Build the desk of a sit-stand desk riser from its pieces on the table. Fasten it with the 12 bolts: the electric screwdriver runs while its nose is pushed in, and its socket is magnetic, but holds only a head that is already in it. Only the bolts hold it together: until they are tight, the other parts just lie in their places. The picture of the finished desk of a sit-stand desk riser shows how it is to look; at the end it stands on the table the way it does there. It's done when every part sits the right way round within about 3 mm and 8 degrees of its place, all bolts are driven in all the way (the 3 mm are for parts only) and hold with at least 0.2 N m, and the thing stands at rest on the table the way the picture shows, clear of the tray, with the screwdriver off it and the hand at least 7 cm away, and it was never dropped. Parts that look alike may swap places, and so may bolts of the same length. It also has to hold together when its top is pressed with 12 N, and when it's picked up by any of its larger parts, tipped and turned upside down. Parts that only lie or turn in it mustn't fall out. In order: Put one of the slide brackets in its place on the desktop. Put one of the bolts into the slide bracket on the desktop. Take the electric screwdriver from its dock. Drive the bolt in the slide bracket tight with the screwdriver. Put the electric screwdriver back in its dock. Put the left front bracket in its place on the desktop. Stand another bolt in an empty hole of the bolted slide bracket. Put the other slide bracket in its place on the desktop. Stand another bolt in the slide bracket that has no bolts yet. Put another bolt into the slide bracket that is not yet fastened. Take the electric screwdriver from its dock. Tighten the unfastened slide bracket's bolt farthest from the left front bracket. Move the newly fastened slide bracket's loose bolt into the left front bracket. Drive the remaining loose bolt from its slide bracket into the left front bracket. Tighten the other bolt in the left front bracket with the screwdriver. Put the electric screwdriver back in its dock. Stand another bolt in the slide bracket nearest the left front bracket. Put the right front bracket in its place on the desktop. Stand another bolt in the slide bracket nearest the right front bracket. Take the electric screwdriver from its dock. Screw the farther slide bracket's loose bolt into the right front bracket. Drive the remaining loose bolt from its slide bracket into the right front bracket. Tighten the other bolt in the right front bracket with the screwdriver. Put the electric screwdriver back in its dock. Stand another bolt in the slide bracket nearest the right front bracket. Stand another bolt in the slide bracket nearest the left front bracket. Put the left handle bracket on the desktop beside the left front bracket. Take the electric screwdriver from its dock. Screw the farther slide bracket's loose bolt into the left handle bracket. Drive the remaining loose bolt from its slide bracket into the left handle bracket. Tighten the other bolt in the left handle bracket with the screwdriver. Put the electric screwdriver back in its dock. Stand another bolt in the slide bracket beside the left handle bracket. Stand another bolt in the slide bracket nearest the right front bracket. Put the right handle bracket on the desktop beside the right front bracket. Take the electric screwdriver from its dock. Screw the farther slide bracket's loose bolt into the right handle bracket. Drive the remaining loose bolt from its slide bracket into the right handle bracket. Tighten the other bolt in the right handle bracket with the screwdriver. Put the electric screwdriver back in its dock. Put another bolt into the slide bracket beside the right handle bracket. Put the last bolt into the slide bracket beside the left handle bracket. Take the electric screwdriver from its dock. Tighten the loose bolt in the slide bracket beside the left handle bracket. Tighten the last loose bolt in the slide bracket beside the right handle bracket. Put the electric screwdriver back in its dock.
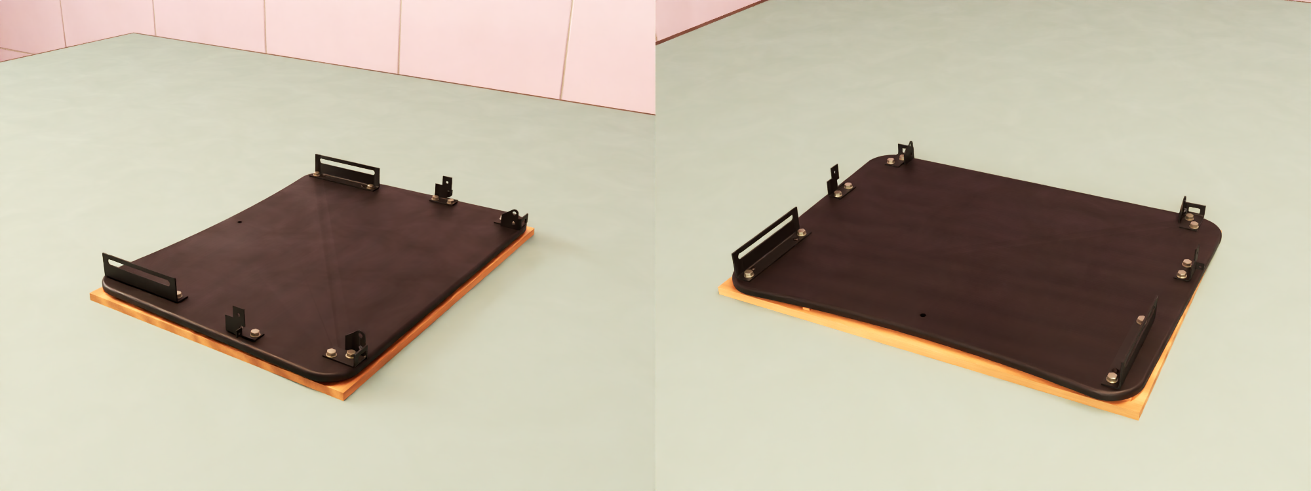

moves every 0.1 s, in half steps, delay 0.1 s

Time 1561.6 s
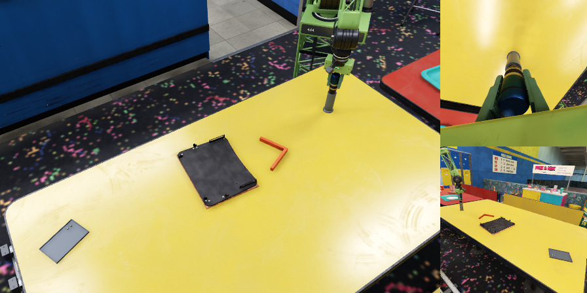C548 R617774581499600499411500546035e625607633

hold
hold
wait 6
R500500500500500500514
hold
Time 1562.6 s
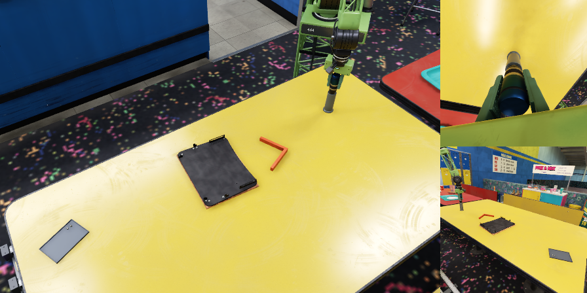C548 R617774581499600498411500546036e625608633

hold
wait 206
R500500500500500500503
R500488500
R500472500500500500505
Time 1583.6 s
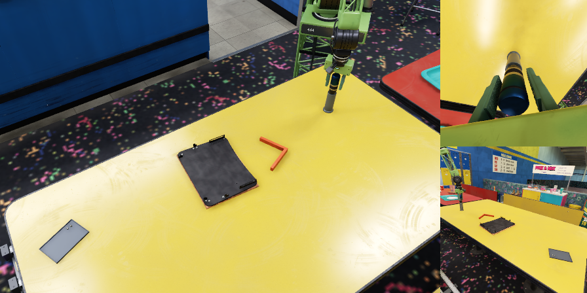C548 R617774581499600498411500546052e625608633

R498448501
R497430499500500500503
R499414498
R504410498
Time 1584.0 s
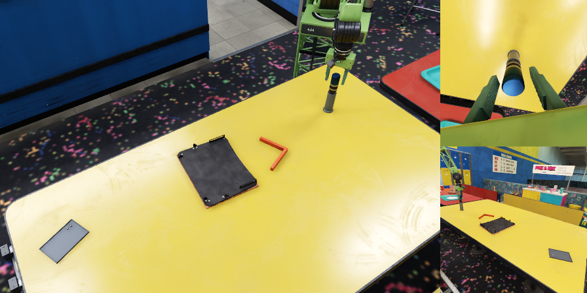C548 R616764581499600498411500546060e626602641

R503416501
R500424500
R498440501
R501460502
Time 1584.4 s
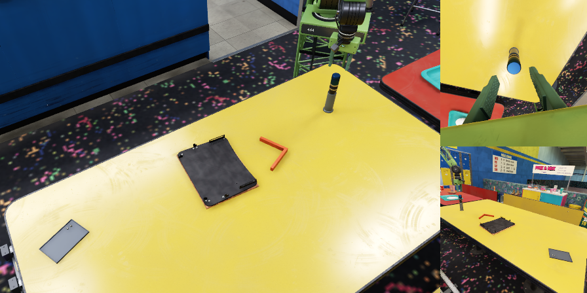C548 R617745581499600498411500546060e628593655

R502478499
hold
R500500500
hold
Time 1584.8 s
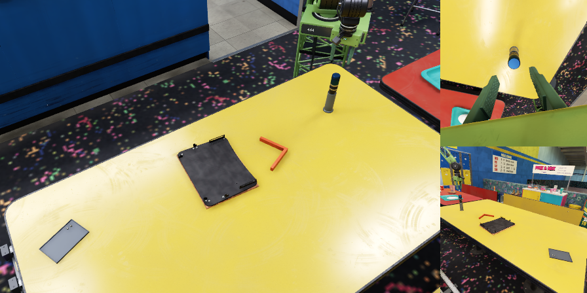C548 R617739581499600498411500546060e628591659

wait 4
B501500500
B503498500
R500500500 B507494500
B513490500
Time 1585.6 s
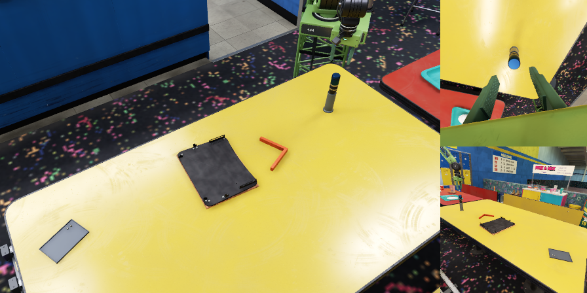C548 R617739581499600498411500545060e628591658

B518486500
B522482500
B527479500
B531476501
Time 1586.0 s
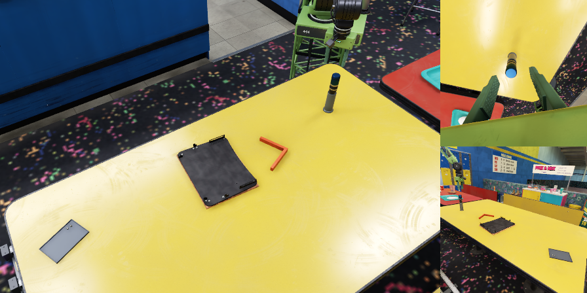C548 R609739576499600498411500546060e620591654

B535472501
B538470500
B542467500
B545464501
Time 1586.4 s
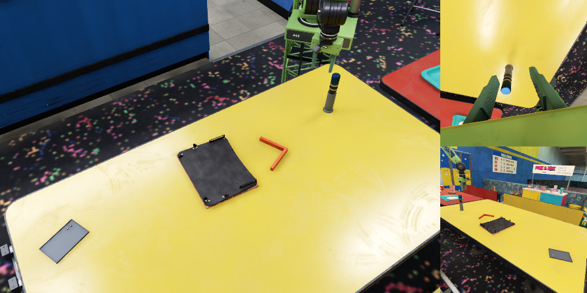C548 R593739566499600498411500545060e604591644

B548462501
B551460500
B553458500
B555457501
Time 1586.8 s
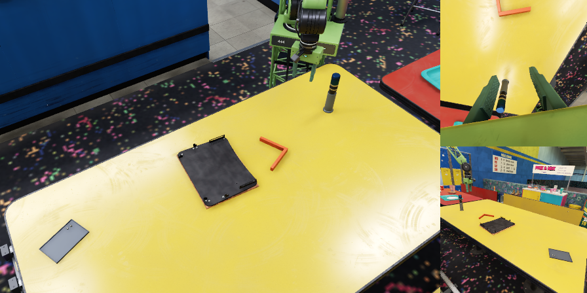C548 R571739552499600498411500545060e582591629

B556456501
B557454501
B557454501
B558454501
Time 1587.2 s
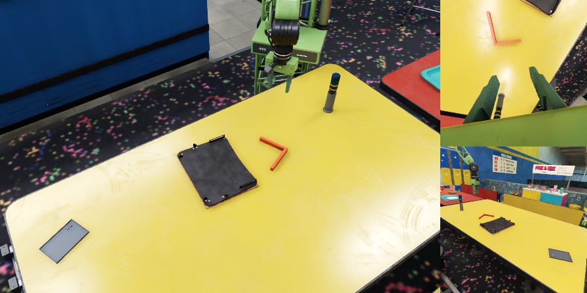C548 R545739536499600498411500545060e556591613

B558455500
B557455500
B555455501
B554456501
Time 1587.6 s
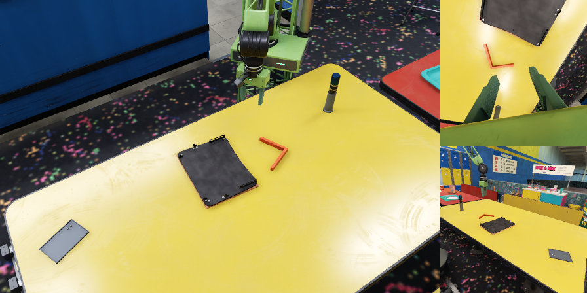C548 R518740518499600498411500545060e529591596

B553458500
B551460500
B548462501
B545464501
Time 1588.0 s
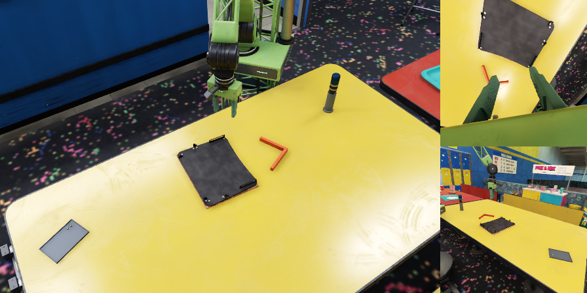C548 R494739503499600498411500545060e504591580

B541466501
B538469500
B535473500
B530476500
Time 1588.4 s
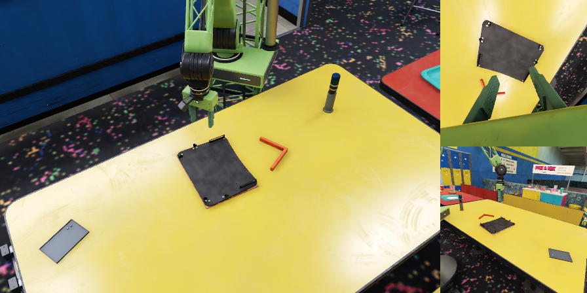C548 R474739490499600498410500545060e485591568

B526478500
B522482500
B518486501
B512490501
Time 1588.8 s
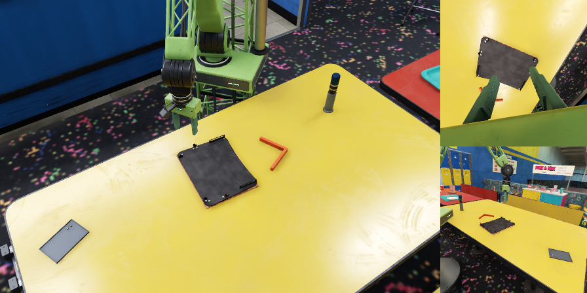C548 R461739482499600498410500545060e472591560

B507494500
hold
hold
hold
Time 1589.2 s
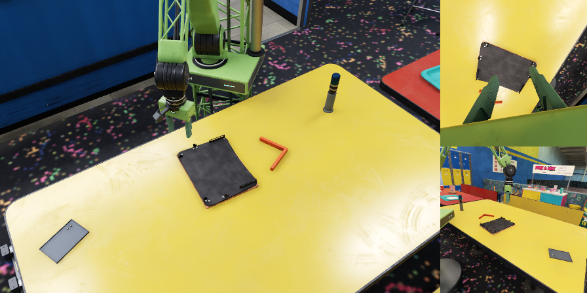C548 R457739480499600498410500544060e468591557

hold
hold
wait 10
R497502499500498500503
R488506494504494503503
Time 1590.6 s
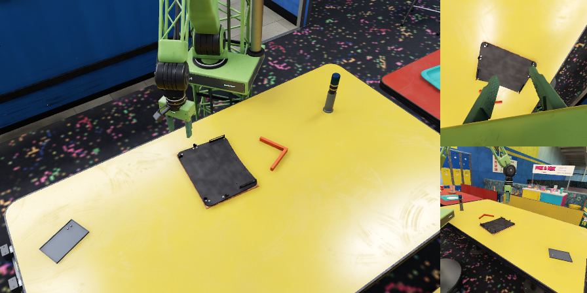C548 R457739480499600498410500544060e468591557

R474514488506490504495
R457526479510482506500
R441532473513474509488
R434540469516470510500
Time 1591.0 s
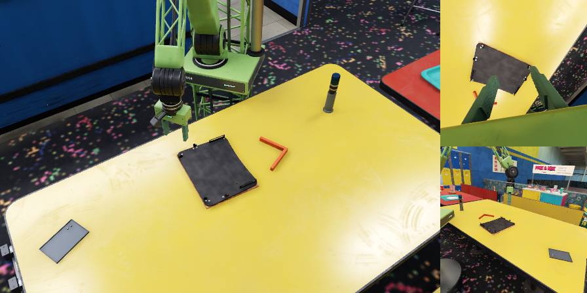C548 R452742477497600502407496537063e466594552

R431542467517468512484
R428542466517468512500
R428542466517468512497
R429544467517468512500
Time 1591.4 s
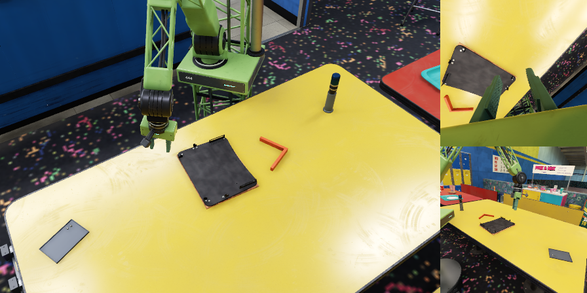C548 R437751470487598513402486513047e460604538

R431544467519468511496
R430542465519470511500
R428542466519470513495
R429542467521470512500
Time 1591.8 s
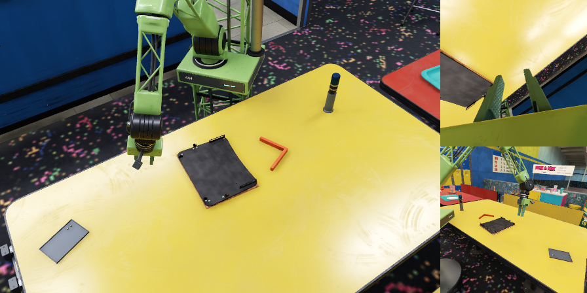C548 R421760463476595522403478487040e454615524

R428542466521470512496
R427542464520470510500
R430540460521470512496
R428542461521472512500
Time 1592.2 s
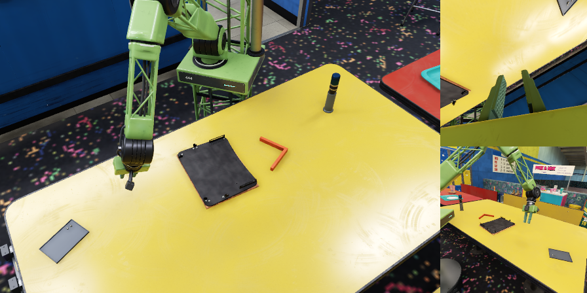C548 R406769456463588530411476462031e448629512

R429544463523472511500
R428544466524472513500
R430542465524472513500
R429542463524474513500
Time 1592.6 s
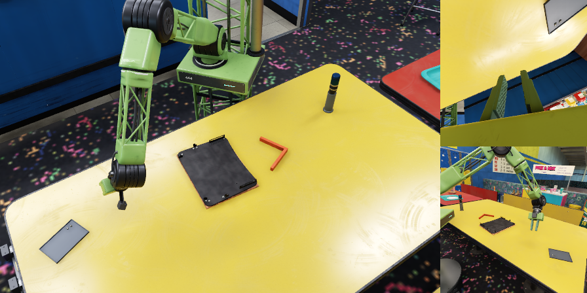C548 R390779448450579536423478441027e442644501

R427542464524474513503
R426544462527474514500
R425544463527474514495
R423546459527476514500
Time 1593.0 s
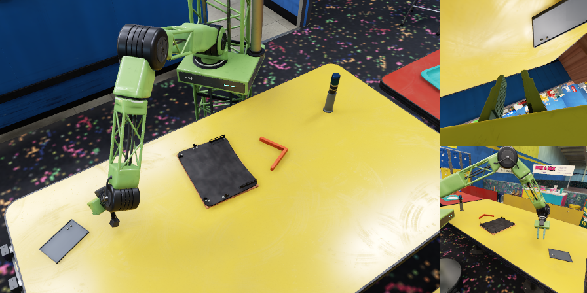C548 R374788440437567539437485424030e436662491

R424542461525478515500
R432540464523480516500
R443534469519484513500
R460526477515488508500
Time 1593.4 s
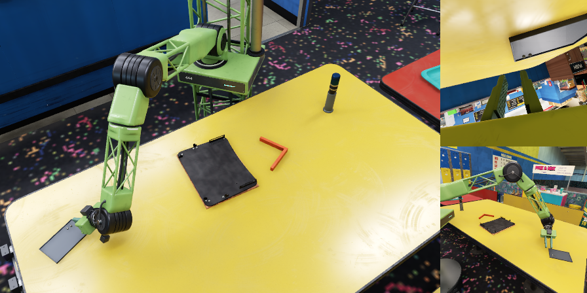C548 R358797432425553540451496413026e430681484

R473516484510492506500
R488506493
hold
hold
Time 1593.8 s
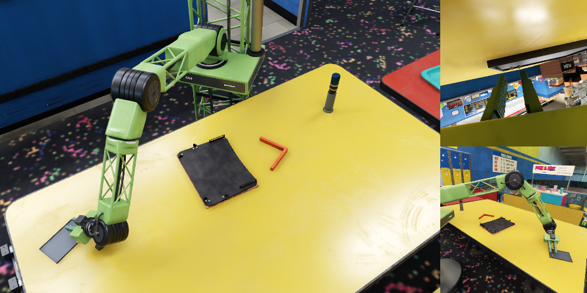C548 R352801428420546539456501410026e428690481

hold
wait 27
R500500500500500500484
R498502501500502500500
R497504504500504500500
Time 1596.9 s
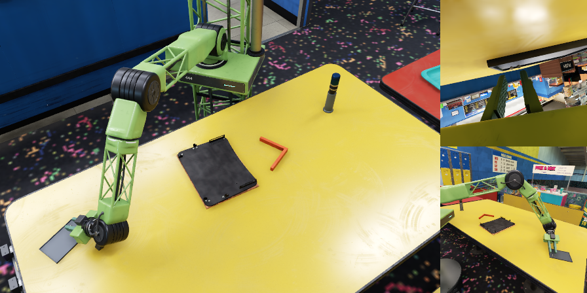C548 R352801429420546539456501410026e428690481

R497506504500506500500
R497506504
R497508504501502502500
R495506503501502502500
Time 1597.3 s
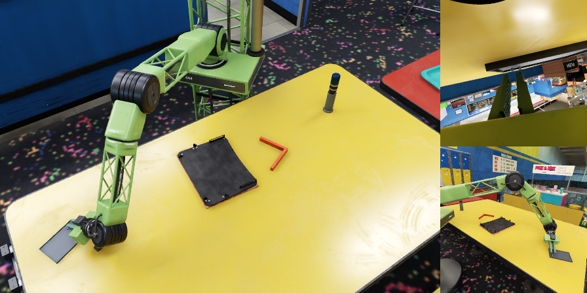C548 R351802429422546541454501411009e427692481

R494508501500502500500
R496506502
R498506501
R498504501
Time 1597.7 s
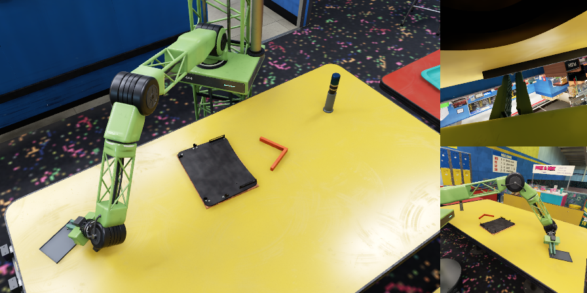C548 R350803430422546543452500412010e426694481

R497504499
R498504501
R498504501
R500500500
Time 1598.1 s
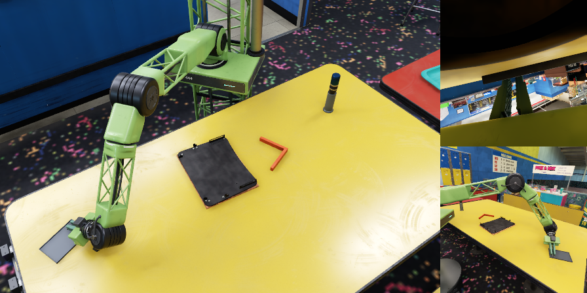C548 R350804430422546542452500412009e426694481

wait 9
R498500501
R497500504
hold
R498500501
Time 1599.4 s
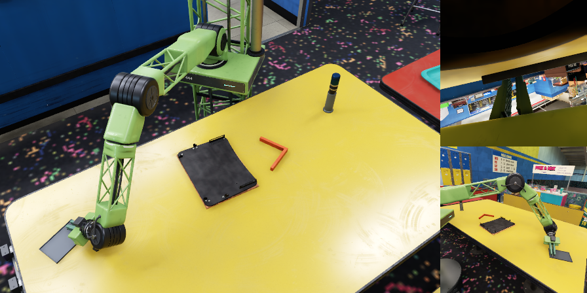C548 R350804430422546542452500412010e426694481

R499500498500500500490
hold
R500500500
hold
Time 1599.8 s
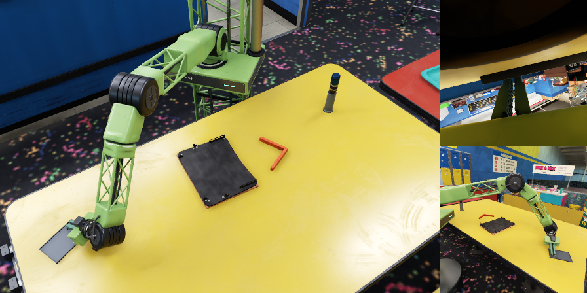C548 R349804430422546542452500412006e425694481

hold
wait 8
R500500500500500500514
R500500500500500500507
hold
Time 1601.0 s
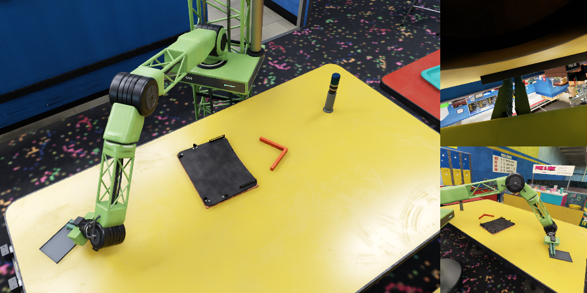C548 R349804430422546542452500412013e425694481

hold
hold
hold
hold
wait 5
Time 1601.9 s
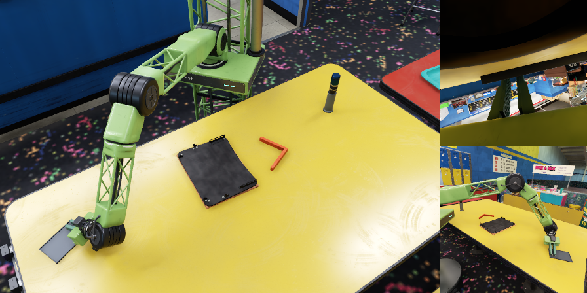C548 R349804430422546543452500412013e425694481

R500500500500500500507
R502496499
R507488497500500500511
R511484495
R512482497
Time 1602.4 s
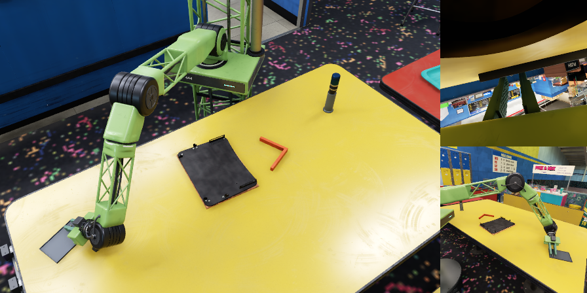C548 R350803429422546542453500412025e426693481

R507488497
hold
hold
hold
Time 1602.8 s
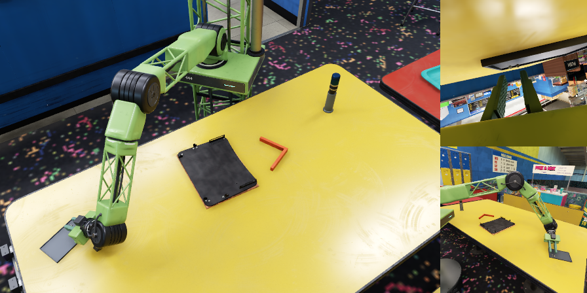C548 R351800429422546542453500412026e427692481

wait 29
R500500500500500500484
R500502500
R499504503500498500500
R497506504500496500500
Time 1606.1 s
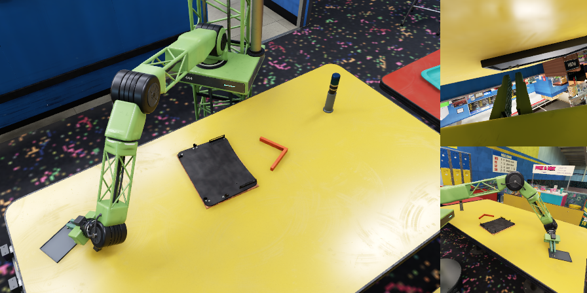C548 R351801429422546542453500412010e427692481

R497506504
R497508504
R497508504500498500500
R496508502
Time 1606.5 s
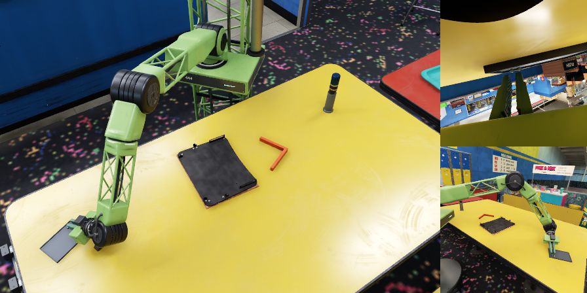C548 R351802430421546541454500411010e427692481

R496508502
R496508502
hold
R498504501
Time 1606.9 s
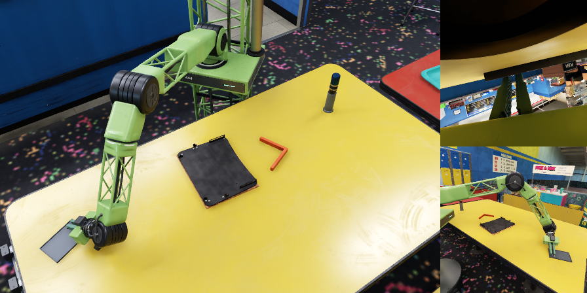C548 R350804430421546540455500411010e426693481

R498504501
R498504501
R498504501
R500500500
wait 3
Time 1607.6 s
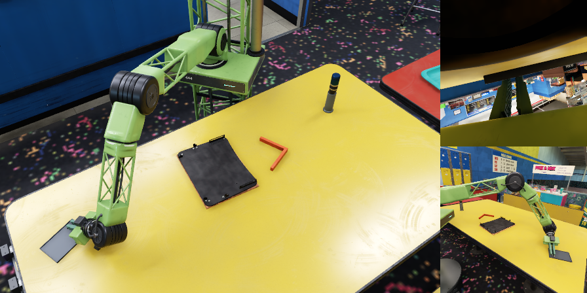C548 R350804430421546540455500411010e426693481

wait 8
R498500501
hold
R500500500500500500490
hold
hold
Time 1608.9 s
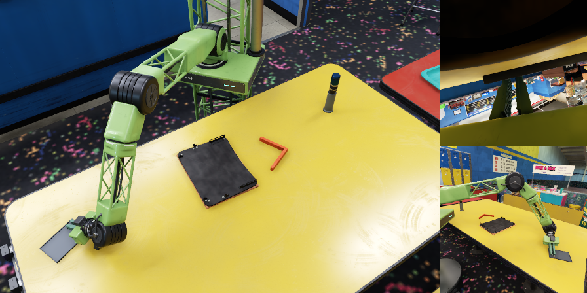C548 R350804430421546540455500411009e426693481

hold
hold
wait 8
R500500500500500500514
R500500500500500500507
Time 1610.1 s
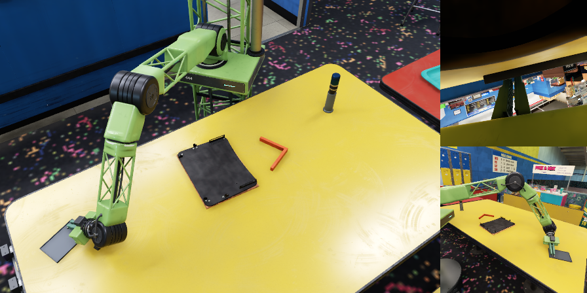C548 R350804430421546540455500411006e426693481

hold
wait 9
R500500500500500500507
R503494501
R506488499500500500511
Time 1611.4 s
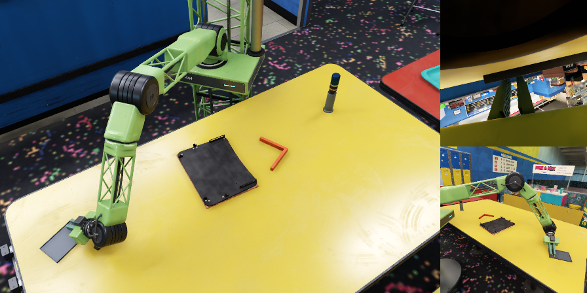C548 R350804430421546540455500411015e426693481

R510482497
R510482497
R507486497
hold
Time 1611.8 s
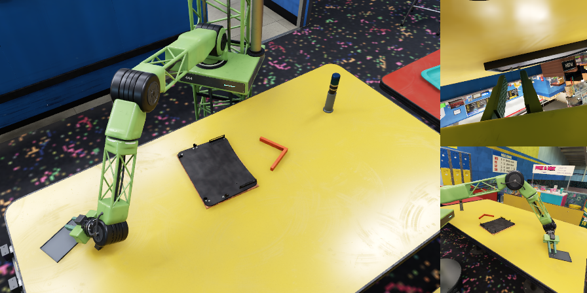C548 R351801430421546540455500411026e427690481

R499500498
hold
R500500500
hold
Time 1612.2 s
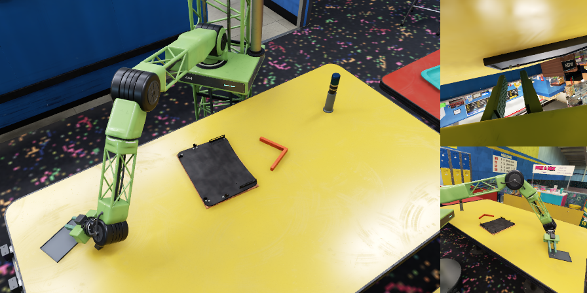C548 R351800429421546540455500411026e427690481

hold
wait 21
R500500500500500500484
R498502501500502500500
R499504503
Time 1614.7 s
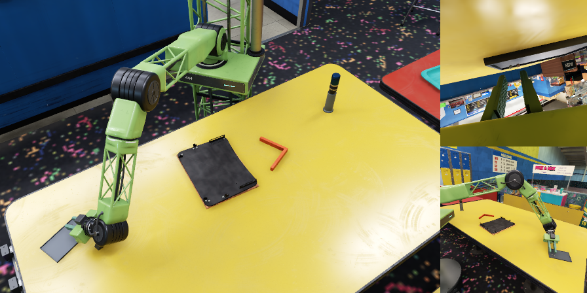C548 R352800429421546540455500411022e428690481

R499506503500502500500
R499506503500502500500
R497508504
R497508504500502500500
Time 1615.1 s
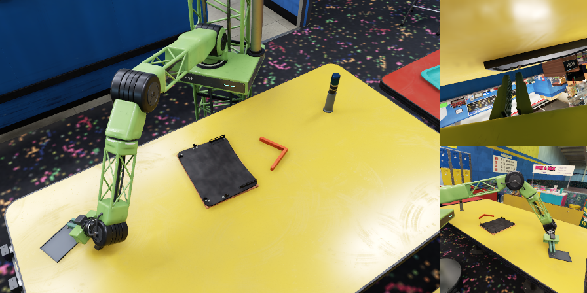C548 R351801430421546542453500412010e427691481

R496508502
R496508500
R496506502
R496504502
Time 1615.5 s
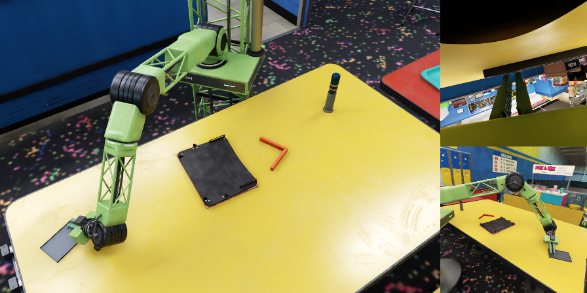C548 R351803430422546542453500412010e426693481

R498504501
R498504501
R498504501
R498504501
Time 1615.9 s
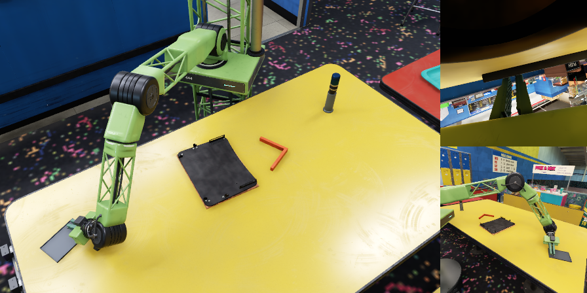C548 R350804430422546542453500412010e426693481

R498504501
R500500500
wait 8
R500500500500500500490
hold
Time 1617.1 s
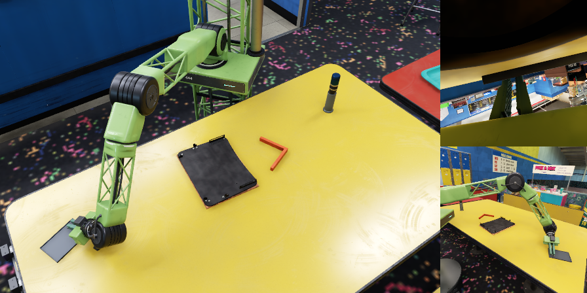C548 R350804431422546542453500412010e426694481

hold
hold
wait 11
R500492500
R500480500
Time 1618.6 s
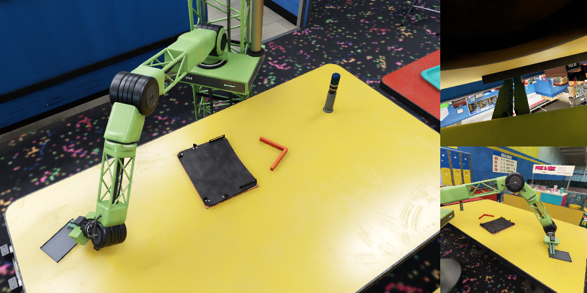C548 R350804431422546542453500412005e426694481

R500464500
R498448501
R498440501
R498442501
